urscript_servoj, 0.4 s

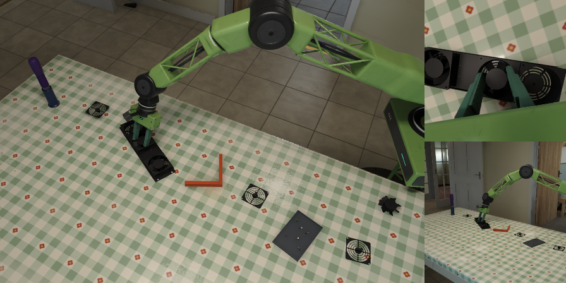R joints 0 62 68 33 40 95, 1127 83 22, 22 36 -91, 87 -50 2, 43. Torso joints 605. Base. Camera 797 909 1084, 4 -62 -78, -100 -7 0
servoj([0.0030, 1.0861, 1.1916, 0.5781, 0.7053, 1.6630])
rq_move(149)
set_torso([0.605])
set_base([0.000, 0.000, 0.0000])

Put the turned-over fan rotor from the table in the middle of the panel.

servoj([-0.0037, 1.0439, 1.1966, 0.4956, 0.7486, 1.7176])
rq_move(143)
set_base([0.000, 0.000, 0.0002])
